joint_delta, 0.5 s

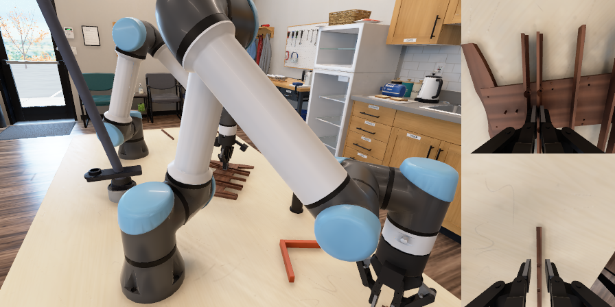R joints -50 14 119 133 90 -74, 473 -708 67, 0 0 -100, 41 -91 0, 22. L joints 29 19 117 133 91 164, 435 61 43, -2 3 -100, -71 -70 -1, 3. Camera 39 -926 521, 36 85 -37, 92 -38 3

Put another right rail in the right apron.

R499514506520500499500 L500501500500500500497
